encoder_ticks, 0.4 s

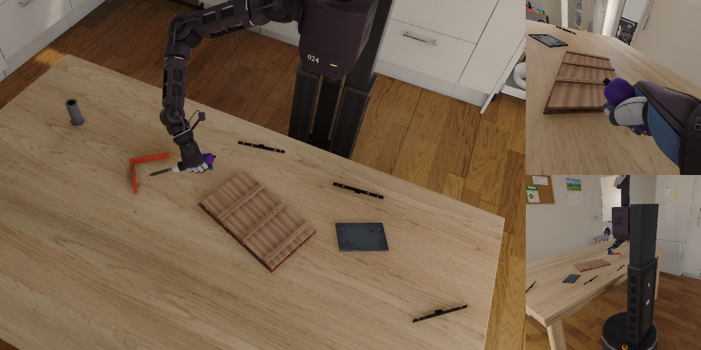R joints 33 65 -70 87 -49 33 125, 406 -234 57, -18 39 -90, 78 61 11, 0, tips 31 55 85, 16 28 62, 4 27 61, -7 24 57, -19 27 49. Torso joints 726. Base. Camera 1189 255 1208, -58 -22 -79, -42 90 6
2427,2790,1254,3036,1488,2424,3474,0,31,55,85,16,28,62,4,27,61,-7,24,57,-19,27,49,726,0,0,2048

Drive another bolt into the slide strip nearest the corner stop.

2329,2773,1350,3173,1654,2271,3495,0,28,61,82,18,38,42,4,38,47,-8,36,47,-18,37,41,726,0,0,2048
